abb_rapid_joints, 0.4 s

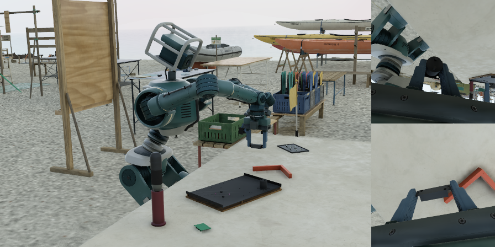R joints 113 12 -114 90 -67 73 -17, 454 -12 856, 0 0 -100, 100 -7 0, 62. L joints 94 78 -101 113 -43 83 87, 305 240 860, -40 -63 -67, 84 -54 0, 26. Torso joints 259. Base. Camera 1087 -1965 1379, -44 87 -20, 90 45 -3
T_ROB_R: MoveAbsJ [112.9,12.1,-113.8,90.3,-66.6,72.7,-16.7], vmax, fine, tool0;
T_ROB_R: g_MoveTo 62.0;
T_ROB_L: MoveAbsJ [93.7,77.7,-100.9,113.2,-43.1,83.1,86.8], vmax, fine, tool0;
T_ROB_L: g_MoveTo 25.9;
Set_torso [258.9];
Set_base [0.0,0.0,0.0];

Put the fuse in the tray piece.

T_ROB_R: g_MoveTo 52.1;
T_ROB_L: MoveAbsJ [93.7,77.7,-100.9,113.1,-43.0,83.1,86.7], vmax, fine, tool0;
T_ROB_L: g_MoveTo 0.0;
Set_base [-10.2,-67.4,0.0];
